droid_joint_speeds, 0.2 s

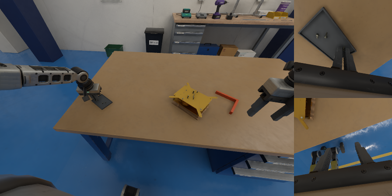R joints 86 64 -77 107 91 -99 43, 420 -300 212, 0 0 -100, 0 -100 0, 60. L joints 85 59 -115 74 88 -50 -146, 511 440 17, 22 6 -97, -27 96 0, 6. Torso joints 389. Base. Head 14 45. Camera 119 19 504, 69 17 -71, 24 -97 0

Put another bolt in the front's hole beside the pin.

[0.00, 0.00, 0.00, 0.00, 0.00, 0.00, 0.00, 0.45, 0.10, 0.07, 0.03, 0.09, -0.02, -0.12, 0.01, 1.00, 0.000, 0.000, 0.000, 0.00, 0.00, 0.00]
